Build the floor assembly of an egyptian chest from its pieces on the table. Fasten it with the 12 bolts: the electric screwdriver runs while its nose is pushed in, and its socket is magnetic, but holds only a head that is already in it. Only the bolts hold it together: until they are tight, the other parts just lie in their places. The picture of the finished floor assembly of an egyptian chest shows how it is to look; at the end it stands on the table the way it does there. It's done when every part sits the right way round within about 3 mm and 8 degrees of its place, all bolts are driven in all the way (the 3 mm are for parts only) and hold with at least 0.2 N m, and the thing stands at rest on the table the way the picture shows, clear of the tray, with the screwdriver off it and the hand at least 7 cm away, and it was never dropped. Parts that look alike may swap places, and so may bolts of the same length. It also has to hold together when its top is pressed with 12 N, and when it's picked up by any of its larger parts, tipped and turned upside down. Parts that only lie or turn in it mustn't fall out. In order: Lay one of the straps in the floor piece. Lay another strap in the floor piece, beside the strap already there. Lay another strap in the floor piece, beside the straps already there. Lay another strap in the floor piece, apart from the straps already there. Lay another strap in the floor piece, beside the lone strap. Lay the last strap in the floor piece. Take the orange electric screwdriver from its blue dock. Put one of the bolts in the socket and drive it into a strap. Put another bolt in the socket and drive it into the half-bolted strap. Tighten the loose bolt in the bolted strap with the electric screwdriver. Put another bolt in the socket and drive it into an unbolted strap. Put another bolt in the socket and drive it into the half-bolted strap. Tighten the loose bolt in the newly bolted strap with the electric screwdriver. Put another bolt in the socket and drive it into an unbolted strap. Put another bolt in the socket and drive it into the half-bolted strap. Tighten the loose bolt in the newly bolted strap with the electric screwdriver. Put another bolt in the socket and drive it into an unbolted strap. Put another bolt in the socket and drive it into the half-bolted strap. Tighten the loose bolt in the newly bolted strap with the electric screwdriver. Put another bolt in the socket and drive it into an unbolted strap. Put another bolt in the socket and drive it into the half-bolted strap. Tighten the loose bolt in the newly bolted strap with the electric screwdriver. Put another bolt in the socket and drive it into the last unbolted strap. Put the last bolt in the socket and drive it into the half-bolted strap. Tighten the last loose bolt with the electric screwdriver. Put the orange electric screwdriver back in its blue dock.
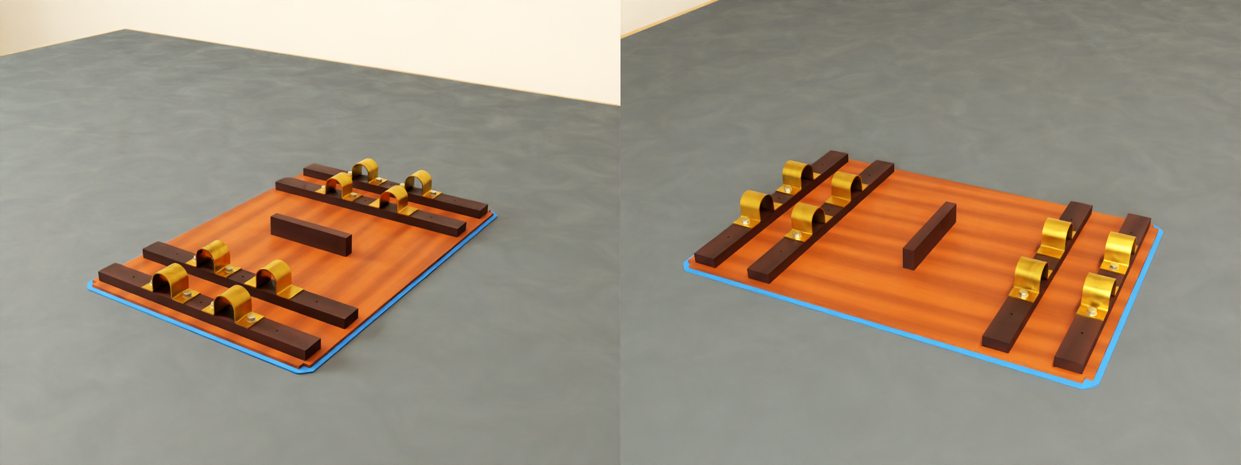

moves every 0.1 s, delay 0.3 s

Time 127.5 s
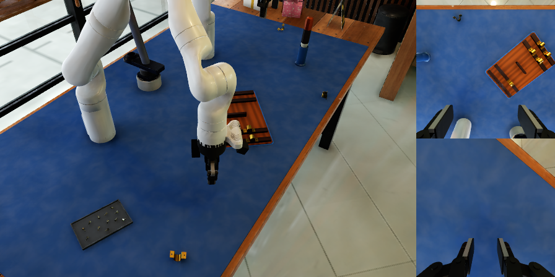C544 R501684406499600500505500400034e466553457 L551623538500600500445500416085e513533606

R477504454500502500500
R476504454
R475505454500502500500
R478505457
R481507462500501500500
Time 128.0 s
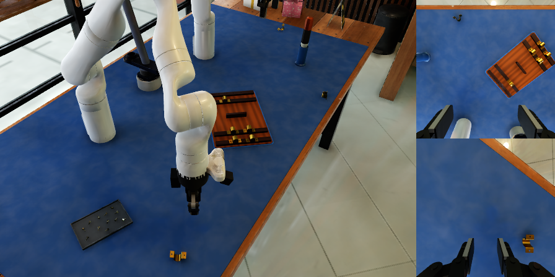C544 R489684381499600501502501400034e464557441 L551623538500600500445500416085e513533606

R484509468
R488511478500501500500e500512483
R492510486
R497508493
R499505497
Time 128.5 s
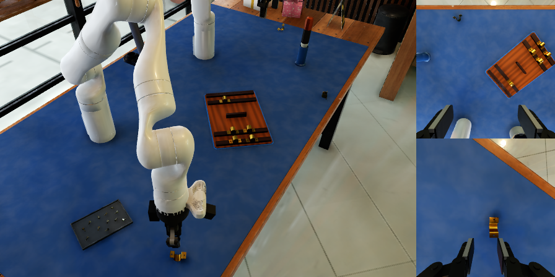C544 R479688361499600501500501400034e461564425 L551623538500600500445500416085e513533606

R501503500
hold
hold
hold
hold
hold
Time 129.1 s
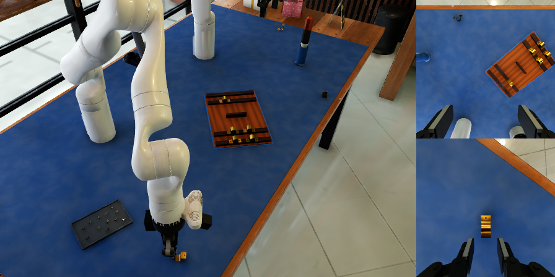C544 R477691358499600501500501400034e461567421 L551623538500600500445500416085e513533606

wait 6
R500501500
R500504500
R500508500
R500512500
R500515500
R500516501
R500513500
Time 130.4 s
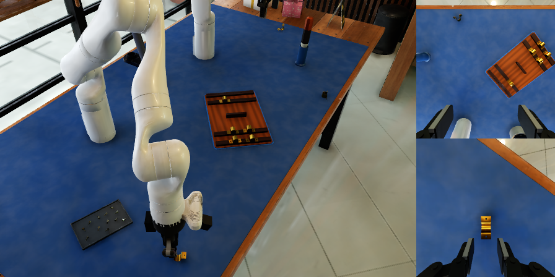C544 R478693358499600501500501400034e462568421 L551623538500600500445500416085e513533606

R500508499
R500506500
R500503500
hold
R500499499499500500479
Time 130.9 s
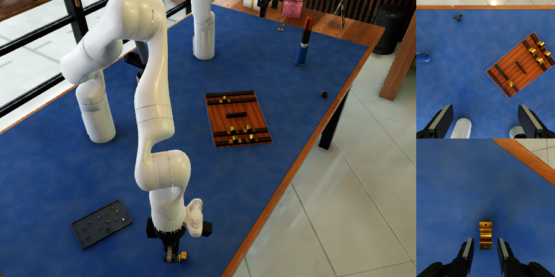C544 R478699358499600501500501400034e463571418 L551623538500600500445500416085e513533606

hold
hold
hold
hold
hold
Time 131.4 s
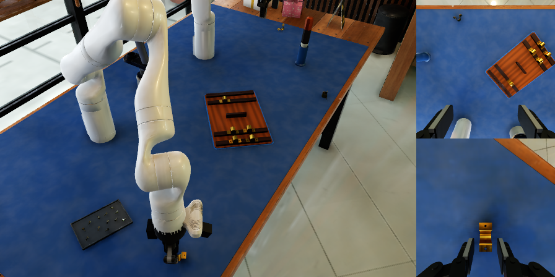C544 R478700358499600500500500400026e463571418 L551623538500600500445500416085e513533606

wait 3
R500498500
R500495500
R500490500
R500487500
R501487500
R500490499
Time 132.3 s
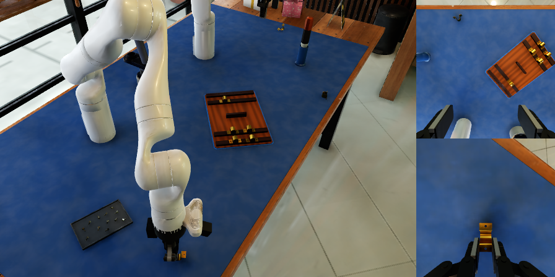C544 R477699358499600500500500400017e463571419 L551623538500600500445500416085e513533606

R500495500
hold
hold
R500500500
hold
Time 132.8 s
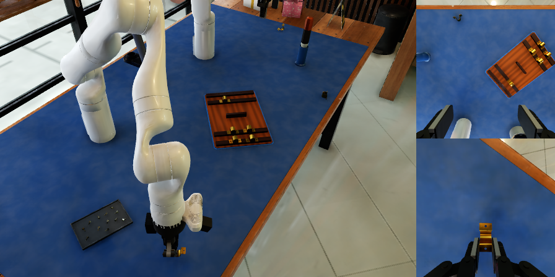C544 R478694358499600500500500400017e462568420 L551623538500600500445500416085e513533606

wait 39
R500499501 L500500500500499500460
R501498504502501499500 L499502499499497501460
R503496510503502497500 L498504498497493502460
R505493519506503495500 L497507496495487504464
R507490529509504493500e489489503 L495510493493481506500
R509487538512506492500 L493514491491475509500
R512486546515507491500 L492515489489471511500
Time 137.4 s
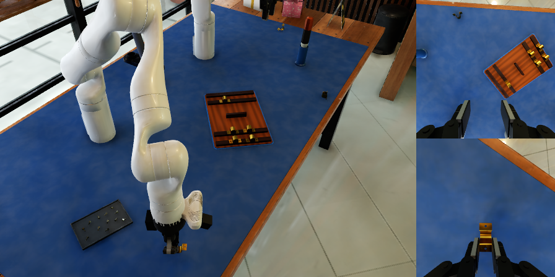C544 R478693361502600503498503400017e461567420 L551624538498600497451497413045e513533607

R515485549516508489500 L492516488489469514500
R515485551517508489500 L491516487490468516500
R514485553518507490500 L491517488491468517500
R512486553519507490500 L491517488492469518500
R512488552520507490500e488498494 L491517488492470520500
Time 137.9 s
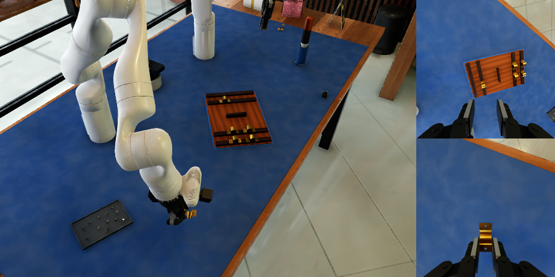C544 R484686383519595525488528405017e453561422 L547632532485596477501477403032e511532609

R513488551520507490500 L491517488493471522500
R514488551520507491500 L492518488494472523500
R514489551520506492500 L492518488495473524500
R515490552520506492500 L492517489496473526500
R515490553520505492500 L491516489496475527500
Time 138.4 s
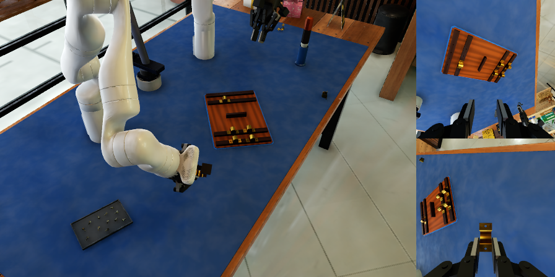C544 R491679411539577551484560421017e446558420 L542641525472584453559477423032e514533610

R514491553521505492500e503515484 L491517489497476529500
R514492553521505493500 L491517489498478530500
R514495552521504493500 L492517489499480531500
R514495550520503493500 L492516488499481532500
R514494550520503494500 L491517488499483533500
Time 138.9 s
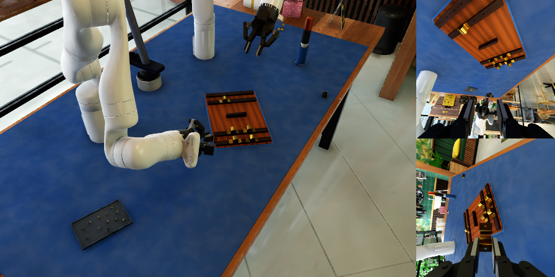C544 R498674439553549569487585449017e444561414 L537650519462564434591512459032e529537608

R514494551520502494500 L490517488500484533500
R514496549518501495500 L491518488501486534500
R513497546516501495500 L490518489501488535500
R513498541513501496500e525538492 L491518489501490535500
R512500535509501498500 L491516489502492535500
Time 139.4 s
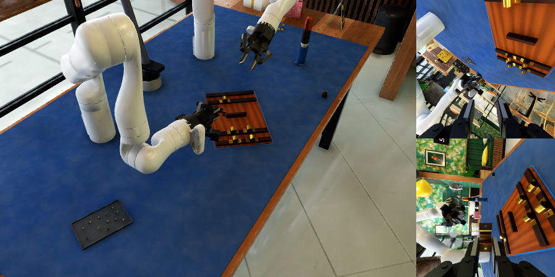C544 R505671465560517578495598483017e451577403 L533658513455539420577563487032e557551605

R510501527505500499500 L491515488502494534500
R508501519 L491514487501495532500
R506501512501500500500 L491512486501497526500
R504501507 L490509485501498519500
L491505484501499512500
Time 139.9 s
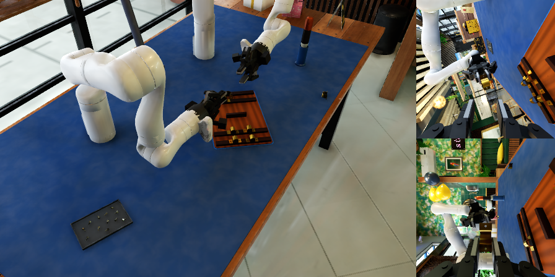C544 R512670483561500579500600500017e462593400 L528667506451512414526597498032e584581600

R500500501 L492503486500499506500
L495501490500499502500
L496500494
L499500497500500500500
hold
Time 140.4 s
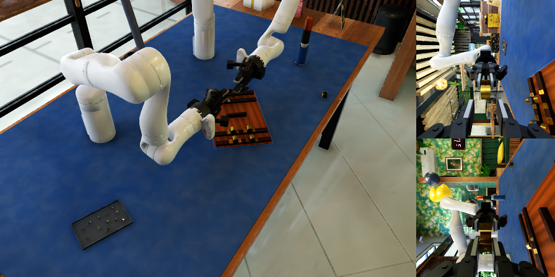C544 R513670486561500579500600501017e465595401 L524670499452499412500600499032e592601593

hold
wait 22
L500499499
L499499498
L496499495
L494500491
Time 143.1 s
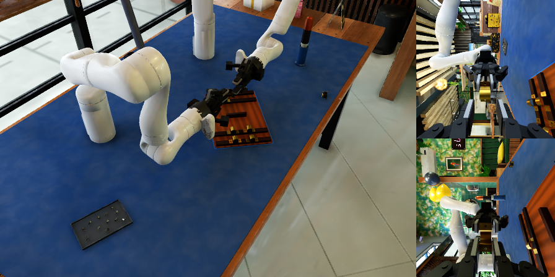C544 R513670486561500579500600501017e465595401 L523670497452499412500600500032e592602591

L493500490
L493500491
L495500492500500500500
L497500494
L499500497
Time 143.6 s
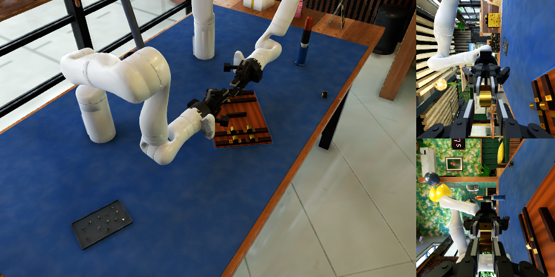C544 R513670486561500579500600501017e465595401 L521670494452499412500600500032e591603588

hold
hold
L500500500500500500481
hold
hold
hold
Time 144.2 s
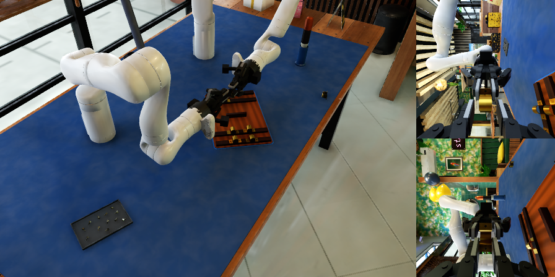C544 R513670486561500579500600501017e465595401 L520670492452499412500600499032e591603586

hold
hold
L501500500500500500495
hold
hold
L500500500
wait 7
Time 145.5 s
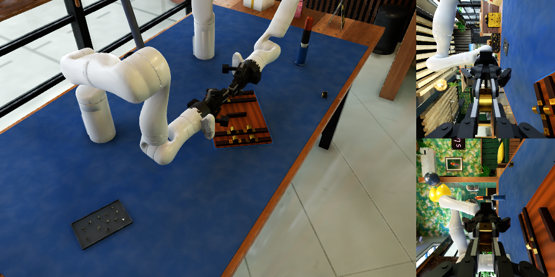C544 R513670486561500579500600501017e465595401 L520670492452499412500600499017e591603586

hold
R500500500500500500514
hold
hold
hold
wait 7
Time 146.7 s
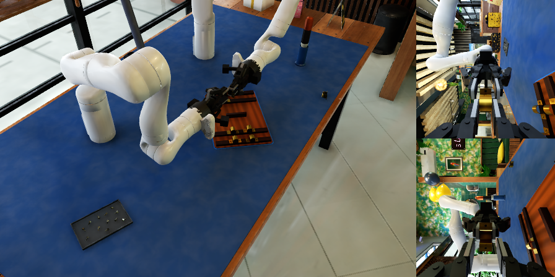C544 R513670486561500579500600501032e465595401 L520670492452499412500600499017e591603586

R500500499
R499500498
R496500494 L501500502
R493500491 L502500504
R490499486 L504500507500500498500
R487497483 L506500511500500496500
R484493477 L507501514501501491500
R482489474 L508502515501502485500
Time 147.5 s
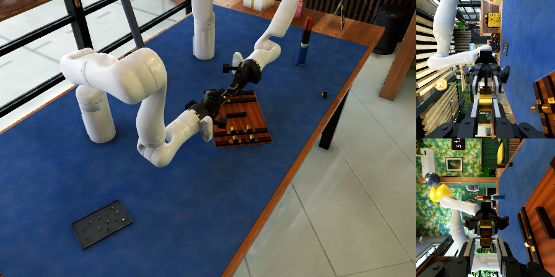C544 R511670483561500579500600501032e463594400 L520670493452499412500600500017e591603586

R481486471 L507503516501503478500
R481485471 L506505516501504472500
R483487474 L505506516502506468500
R486489479 L504506515502508466500
R490492486 L503506515502510465500
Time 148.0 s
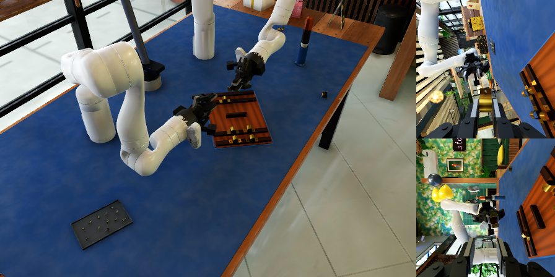C544 R502665470561500579500600500032e452588396 L524671501451514414527596500017e587591592

R494494491 L503507516503512466500
R497497496 L504507516504513467500
L504507516504515468500
L502507516504518469500
L502507516505519470500
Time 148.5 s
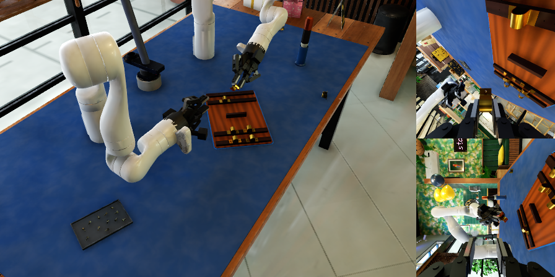C544 R496660461561500579500600500032e444582395 L526675509456546423577563494017e569565592

L502507516506520472500
L502507515506520473500
L502507513506520476500
L501507513507520479500
L502506512507519481500
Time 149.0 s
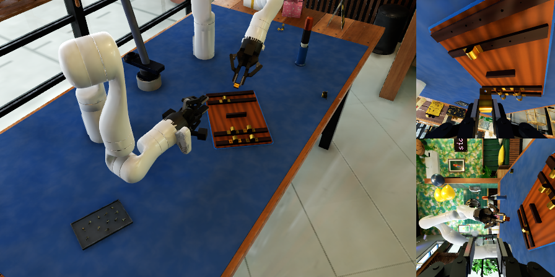C544 R496660461561500579500600501032e443582395 L527679518466573441593517467017e547547591

L501506510507519483500
L501506510508519485500
L500507511508519486500
L500507512508519487500
L499506512509519488500
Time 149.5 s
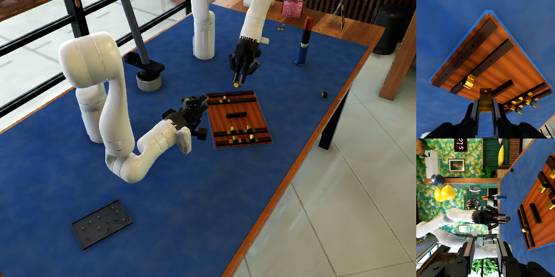C544 R496660461561500579500600501032e443582395 L528682524478589461576491436017e531541588

L499507512510521488500
L499509513511522488500
L500510513511522489500
L500511512511520491500
L500513510510517493500
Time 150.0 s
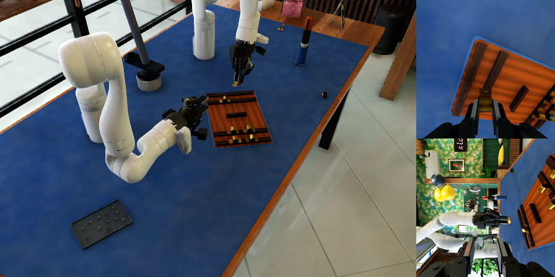C544 R496660461561500579500600501032e443582395 L528685530489597481545488412017e519539582

L500515508508513494500
L500515506505508496500
L500514503503504498500
L500511502
L500508501
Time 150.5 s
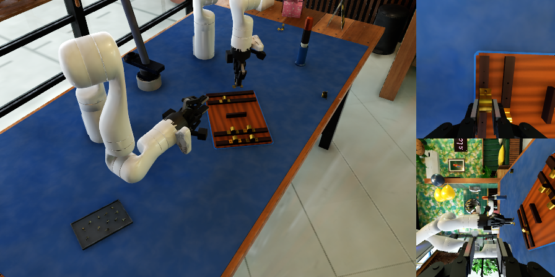C544 R496660461561500579500600501032e443582395 L529691535499600498515498401017e513542571

hold
hold
L500500499
hold
hold
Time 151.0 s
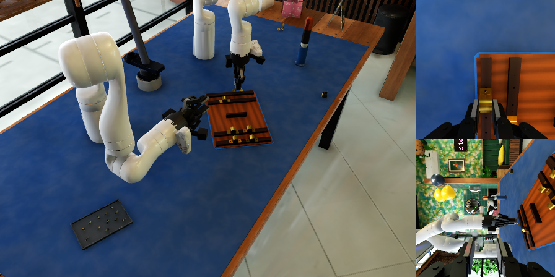C544 R496660461561500579500600501032e443582395 L529696536500600500513500401017e513545566

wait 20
L500501500
L500503500
L500506501
L500507501
L500506501
L500505500
hold
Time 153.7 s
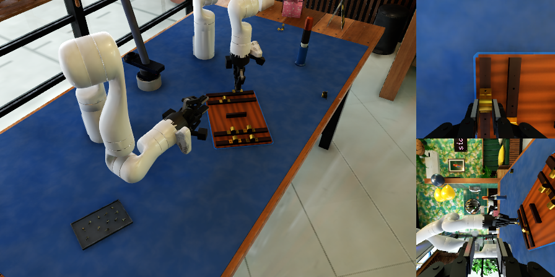C544 R496660461561500579500600501032e443582395 L529697535500600500513500401017e514545565

L500502500
L500502500500501499500
hold
L500502500500500500500
hold
